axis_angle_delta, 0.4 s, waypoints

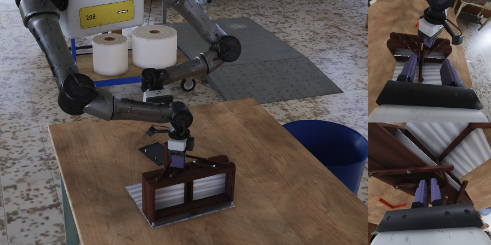R 468 37 181, 0 0 -100, -67 74 0, 10. L 310 84 274, 90 -26 -36, -27 -96 0, 54. Base. Camera 1778 -906 1174, -71 52 -46, 58 81 2

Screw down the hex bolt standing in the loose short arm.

right position: 0.0 0.0 -0.1; rotation: 0.00 0.00 1.00 55.5; gripper: 1.0
left position: 0.0 0.0 0.0
base: 0.0 0.0 0.0
